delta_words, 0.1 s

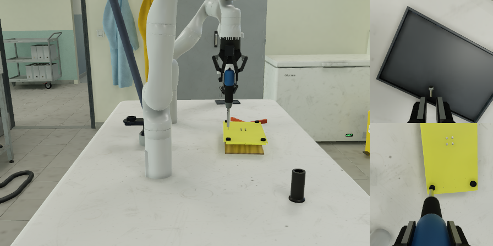R 166 233 1440, -1 100 0, 98 1 -18, 37. L 263 499 2293, 0 100 0, 86 0 50, 11. Camera 1303, 0 28 96, 100 1 0

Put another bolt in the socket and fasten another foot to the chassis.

R down 8 near 2 close 37
